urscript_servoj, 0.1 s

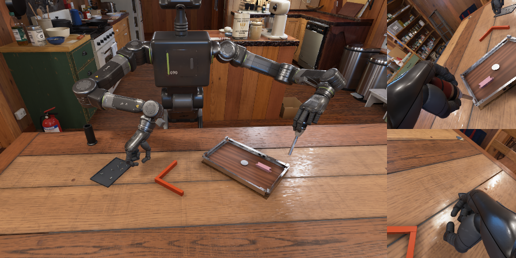R joints 74 36 -87 107 34 -101 135, 514 -171 57, 23 14 -96, 49 -87 0, 4, tips 18 33 106, 18 61 108, 6 43 74, -10 40 66, -22 39 59. L joints 31 70 -8 81 113 -73 -58, 484 449 191, 21 -22 -95, -59 75 -30, 26, tips 15 -25 124, 24 -64 125, 6 -67 125, -11 -44 56, -22 -42 51. Torso joints 250. Base. Camera 1194 1 658, -84 5 -54, 5 100 0
servoj([1.2872, 0.6200, -1.5246, 1.8759, 0.6015, -1.7630, 2.3646]) # right
rq_move(245) # right
set_thumb([0.018, 0.033, 0.106]) # right
set_index([0.018, 0.061, 0.108]) # right
set_middle([0.006, 0.043, 0.074]) # right
set_ring([-0.010, 0.040, 0.066]) # right
set_little([-0.022, 0.039, 0.059]) # right
servoj([0.5352, 1.2183, -0.1342, 1.4185, 1.9706, -1.2824, -1.0119]) # left
rq_move(186) # left
set_thumb([0.015, -0.025, 0.124]) # left
set_index([0.024, -0.064, 0.125]) # left
set_middle([0.006, -0.067, 0.125]) # left
set_ring([-0.011, -0.044, 0.056]) # left
set_little([-0.022, -0.042, 0.051]) # left
set_torso([0.250])
set_base([0.000, 0.000, 0.0000])

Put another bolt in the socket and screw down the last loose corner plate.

servoj([1.2857, 0.6987, -1.5092, 1.8441, 0.6388, -1.7934, 2.4125]) # right
set_index([0.018, 0.061, 0.107]) # right
set_middle([0.006, 0.043, 0.073]) # right
set_ring([-0.010, 0.041, 0.066]) # right
set_little([-0.021, 0.040, 0.059]) # right
servoj([0.5365, 1.2205, -0.1338, 1.4198, 1.9710, -1.2832, -1.0098]) # left
rq_move(226) # left
set_thumb([0.015, -0.054, 0.113]) # left
set_index([0.022, -0.054, 0.122]) # left
set_middle([0.006, -0.054, 0.120]) # left
set_ring([-0.010, -0.044, 0.056]) # left
set_little([-0.021, -0.042, 0.051]) # left
